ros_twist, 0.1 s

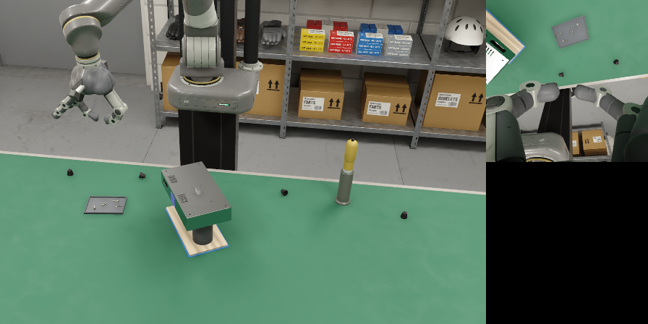R 488 -203 281, -9 4 -100, -24 -97 -1, 20, tips 0 -23 158, 30 125 157, 0 21 160, -30 122 160. Base. Camera 1731 296 1031, -82 -7 -56, -11 99 3

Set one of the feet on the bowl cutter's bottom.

twist: {linear: {x: -0.081, y: 0.030, z: -0.135}, angular: {x: 0.06, y: 0.24, z: -0.98}}
gripper: {position: 0.020}
thumb: {thumb_x: 0.000, thumb_y: 0.000, thumb_z: 0.000}
index: {index_x: 0.000, index_y: 0.000, index_z: 0.000}
middle: {middle_x: 0.000, middle_y: 0.000, middle_z: 0.000}
ring: {ring_x: 0.000, ring_y: 0.000, ring_z: 0.000}
cmd_vel: {linear: {x: 0.000, y: 0.000}, angular: {z: 0.00}}
